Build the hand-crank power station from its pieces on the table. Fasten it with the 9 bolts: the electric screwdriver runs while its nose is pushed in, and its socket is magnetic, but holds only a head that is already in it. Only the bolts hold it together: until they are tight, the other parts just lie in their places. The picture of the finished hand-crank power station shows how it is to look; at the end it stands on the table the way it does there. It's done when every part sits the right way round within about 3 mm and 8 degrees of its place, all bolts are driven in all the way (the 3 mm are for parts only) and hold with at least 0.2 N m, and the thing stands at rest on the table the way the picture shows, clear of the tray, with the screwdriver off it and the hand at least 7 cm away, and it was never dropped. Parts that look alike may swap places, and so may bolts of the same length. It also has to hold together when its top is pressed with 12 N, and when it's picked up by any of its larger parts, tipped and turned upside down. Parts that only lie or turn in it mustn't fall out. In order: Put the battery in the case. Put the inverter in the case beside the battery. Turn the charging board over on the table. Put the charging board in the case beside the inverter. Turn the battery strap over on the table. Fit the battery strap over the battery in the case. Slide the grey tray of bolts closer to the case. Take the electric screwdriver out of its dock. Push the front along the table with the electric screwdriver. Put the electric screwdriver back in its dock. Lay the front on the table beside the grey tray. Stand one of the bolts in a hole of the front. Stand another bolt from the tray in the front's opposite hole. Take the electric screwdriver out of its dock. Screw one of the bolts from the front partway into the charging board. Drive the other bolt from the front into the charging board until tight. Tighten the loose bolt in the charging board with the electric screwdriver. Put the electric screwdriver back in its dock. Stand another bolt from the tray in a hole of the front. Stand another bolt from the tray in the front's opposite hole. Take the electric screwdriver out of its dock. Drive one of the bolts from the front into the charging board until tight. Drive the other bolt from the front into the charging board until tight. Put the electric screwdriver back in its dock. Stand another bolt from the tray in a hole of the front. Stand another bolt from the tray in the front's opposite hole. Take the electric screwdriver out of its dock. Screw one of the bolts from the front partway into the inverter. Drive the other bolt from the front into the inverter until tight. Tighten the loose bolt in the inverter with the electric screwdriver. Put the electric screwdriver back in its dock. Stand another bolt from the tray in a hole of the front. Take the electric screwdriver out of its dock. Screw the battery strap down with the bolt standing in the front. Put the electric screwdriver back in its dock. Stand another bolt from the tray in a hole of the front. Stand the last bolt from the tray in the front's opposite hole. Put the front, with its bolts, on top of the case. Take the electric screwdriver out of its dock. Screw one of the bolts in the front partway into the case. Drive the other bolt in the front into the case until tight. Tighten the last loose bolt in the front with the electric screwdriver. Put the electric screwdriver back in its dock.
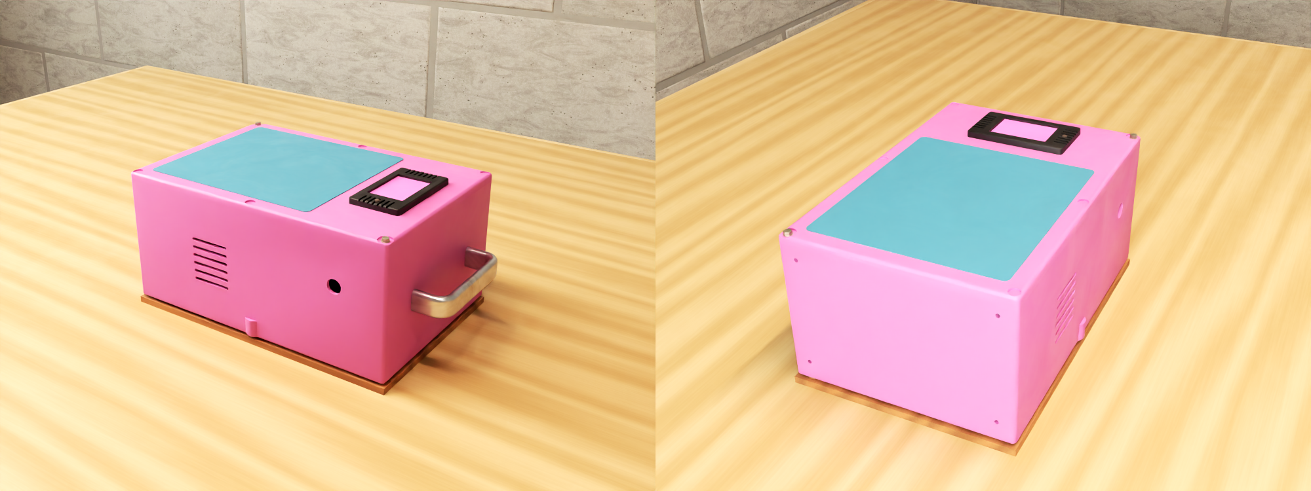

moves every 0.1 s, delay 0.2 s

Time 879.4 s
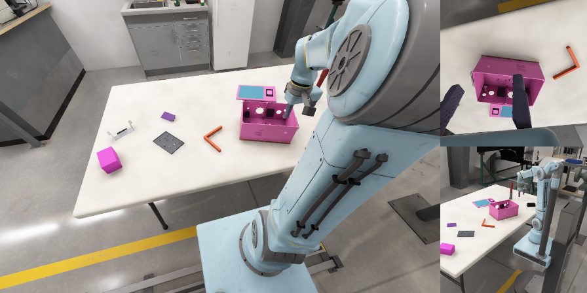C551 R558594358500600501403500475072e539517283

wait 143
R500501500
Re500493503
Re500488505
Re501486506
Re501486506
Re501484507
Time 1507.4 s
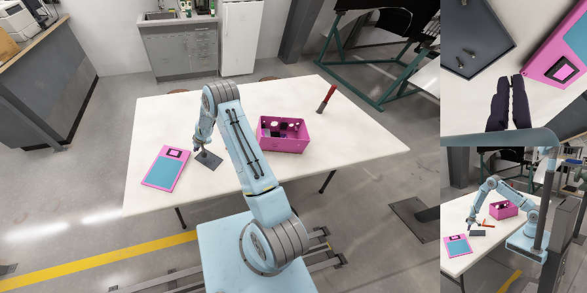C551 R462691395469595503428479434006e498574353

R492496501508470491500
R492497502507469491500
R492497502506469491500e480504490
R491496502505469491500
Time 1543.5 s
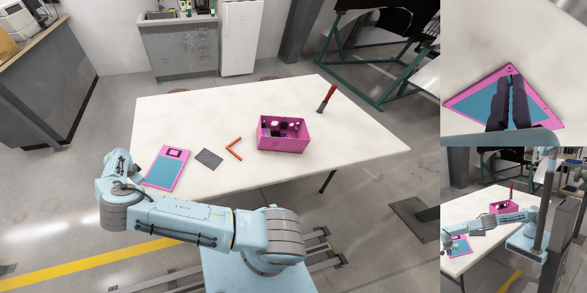C551 R394694348502600505421498562006e436608286

R501505499
R501505499
R500505500
R500504500
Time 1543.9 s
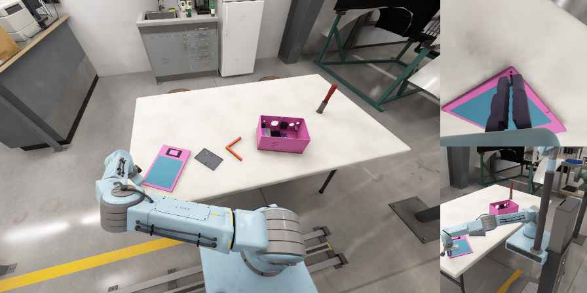C551 R394696348502600505421498562006e436610285

R500503500
R500502500501500501500
hold
R500501500501500499500
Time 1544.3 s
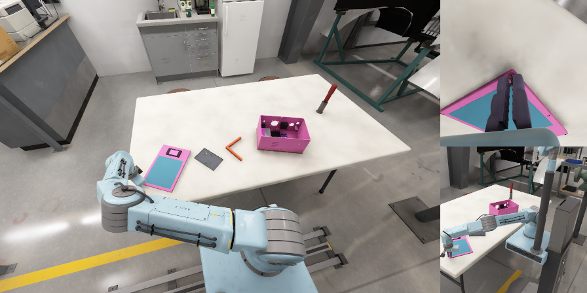C551 R394698348502600506421498562006e436610285

R500502500503500497500
R500502500506500495500
R500502499508500494500
R499502499510500493500
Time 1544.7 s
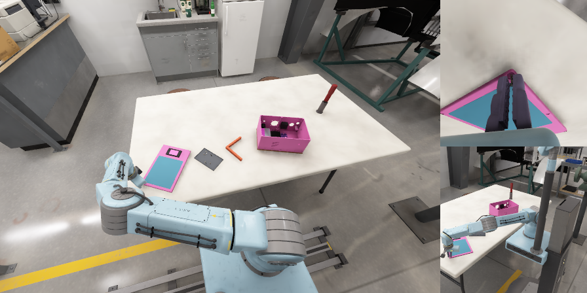C551 R394698348506599511421498562006e435612283

R499502499511500492500
R499501499511500492500
R499501499511500492500
R499501499510500492500
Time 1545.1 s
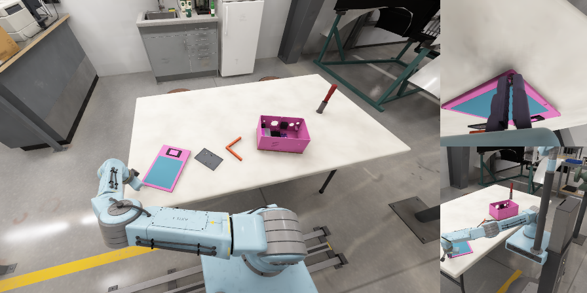C551 R394698347518594528421497561006e435619277

R499501499509500493500
R499501499506500495500
R499502500503500497500
R499501500501500499500
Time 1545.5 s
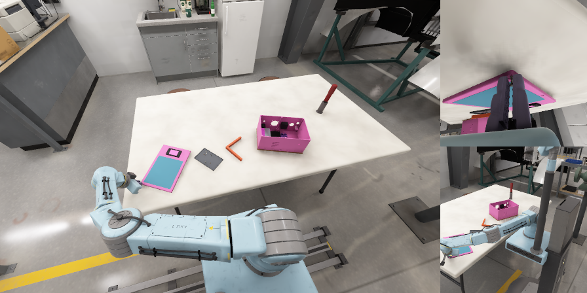C551 R394699347527588538421498561006e435626274

hold
R500500500
hold
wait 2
R500500500500500500514
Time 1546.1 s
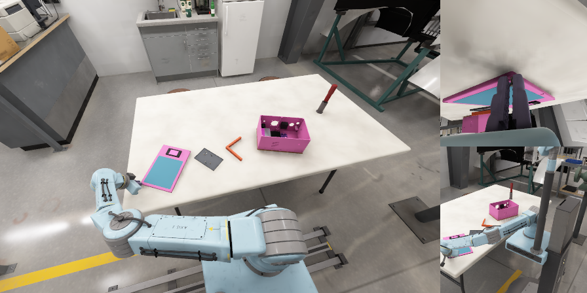C551 R394699347527588539421498561006e435627274

R500500500500500500505
hold
hold
hold
hold
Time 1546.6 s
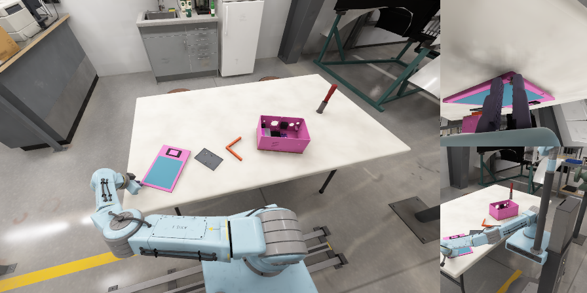C551 R393699347527588539421498561011e435627274

hold
R499498500
R498496499
R498495499
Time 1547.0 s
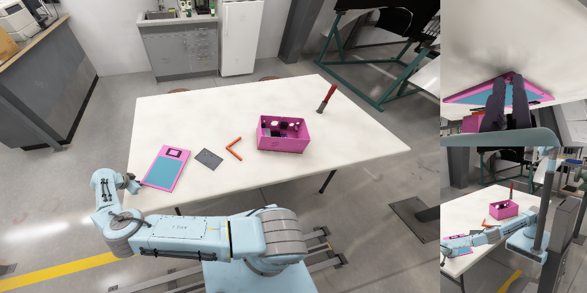C551 R393699347527588539421498561011e435627274

R498494499
R499492499
R499489498
R498485497e500494494
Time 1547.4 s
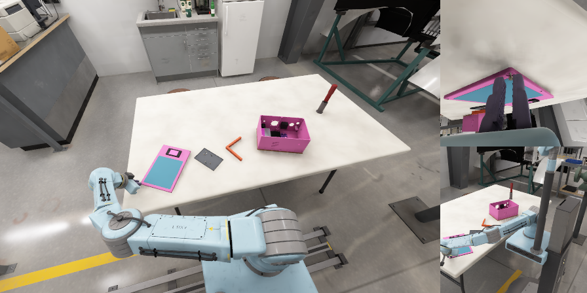C551 R393696347527588539421498561011e435625274

R498484497
R499490498
hold
hold
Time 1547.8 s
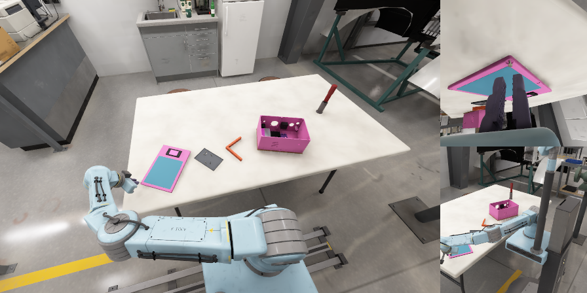C551 R392691346527588539421498561011e435622272

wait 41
R502499501501500500505
R511497504501503502500
R522493506502507504506
R535490509503510507500
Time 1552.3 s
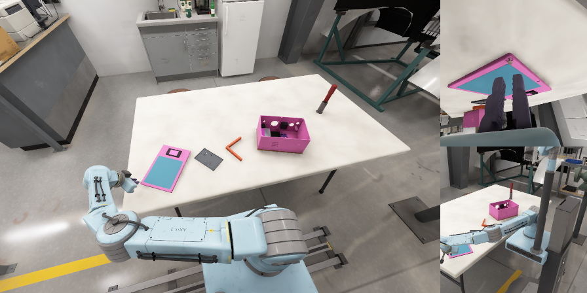C551 R394690346527588539422496562015e435621270

R544488511503513508504
R549485514503515509500
R550485515504516509505e502480490
R550485515504515509500
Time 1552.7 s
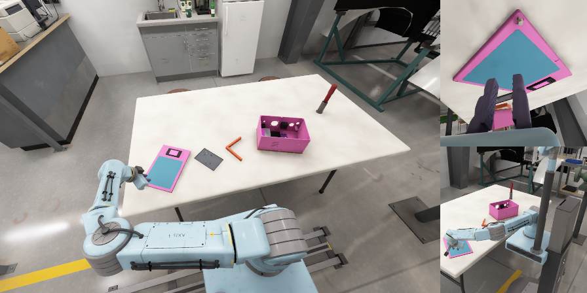C551 R414684352523590538438483577027e435612263

R549485516503515509505
R550484517503516509500e502479506
R550483515503516509505
R550483514503516509500
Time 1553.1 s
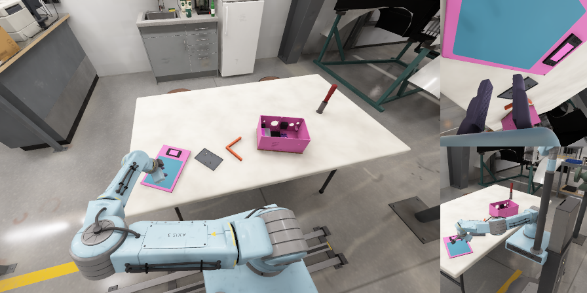C551 R436678359519590538460472587034e436603264

R550484514502516509505e504478516
R549485515502515508500
R549484516502515508504
R550483519502516509500
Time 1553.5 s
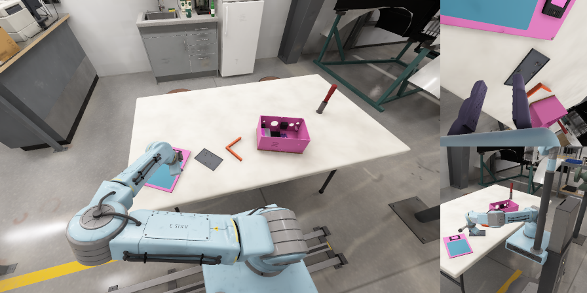C551 R455671364516591537483465592039e438593271

R549484520502516509504e509479534
R548484523502516509500
R547484525502516509503
R544484527502515509500
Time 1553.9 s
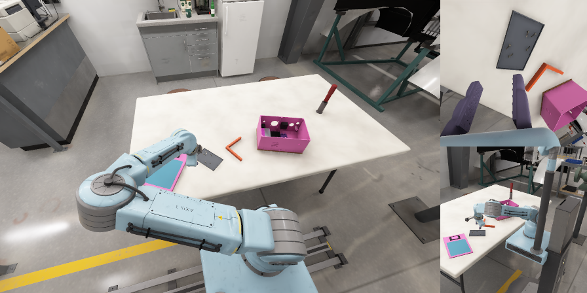C551 R479664374512592537513462592047e442583286

R542484528501516509500e517487543
R540485530501516509500
R539486533501515508500
R539485536501515508500
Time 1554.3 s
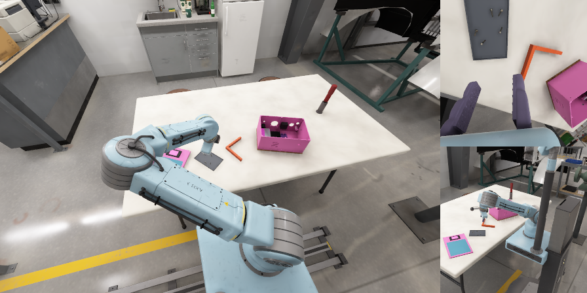C551 R495658385508593536537463586047e450577304

R538485538501515508504
R536486539500515508500
R535486540500515508496
R534485541501515508500e530503539
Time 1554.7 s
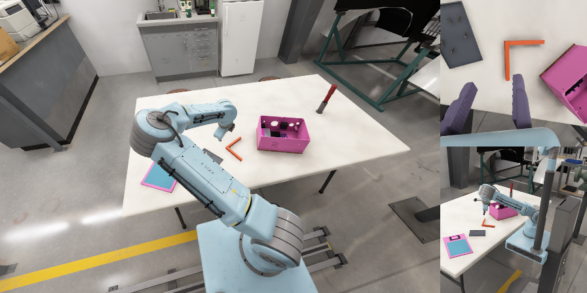C551 R511652401505593535559469574050e462574324

R534484541501514508500
R533485540500514508500
R534485539500515509500
R533485539500515508500e536510533
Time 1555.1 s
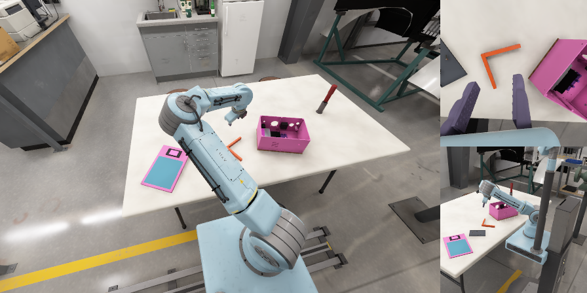C551 R526645419502594535577477559048e476575340

R532486539500514508500
R533486539500514508500
R535486540500515508500
R533487539500514508500
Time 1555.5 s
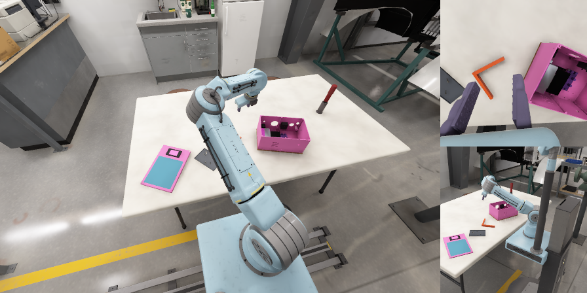C551 R543638438497594534592489538048e493579354

R531487537499513507500
R525489529499511506500
R518492520500508504500
R508496510
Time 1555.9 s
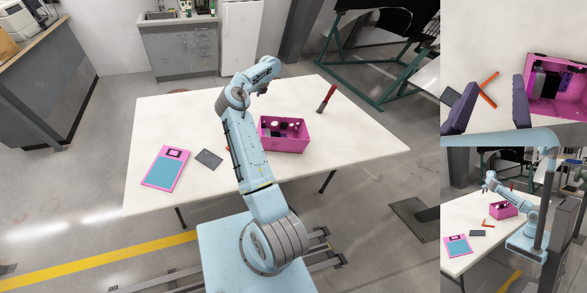C551 R555633452494594533598499520048e514585364

hold
R499499501
hold
hold
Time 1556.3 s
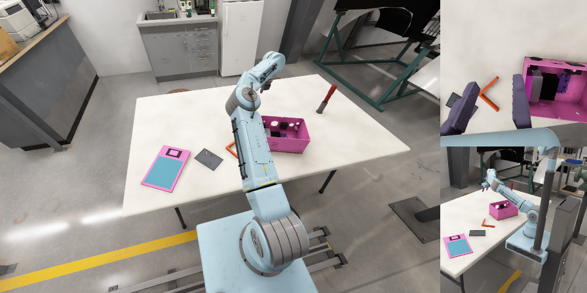C551 R556632453494594534598499518048e519587365

B500499500
B500494500
B500487500
B500479500
B499472500
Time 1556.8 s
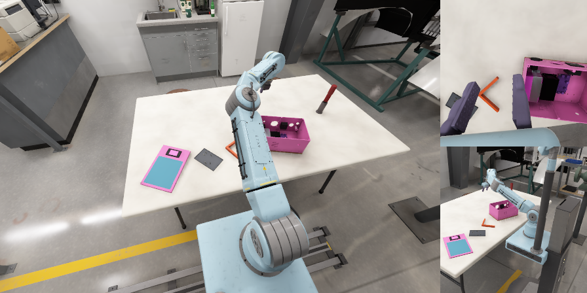C551 R556632453494594534598499519048e519586365

B499465500
B500459500
B500454500
B499448501
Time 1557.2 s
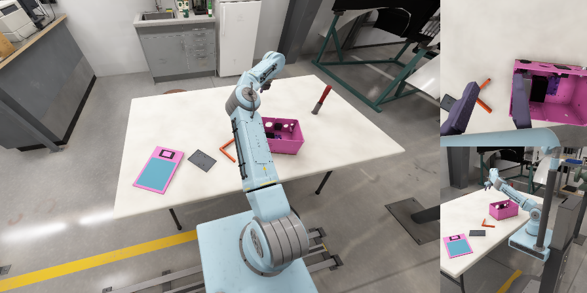C551 R556632453494594534598499519048e521586366

B499443501
B499439500
B499437500
B499434500
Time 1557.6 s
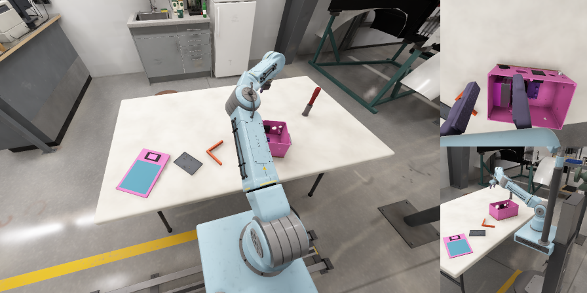C551 R556632453494594534598499519048e519586365

B499432500
B499430500
B498430500
B498430501
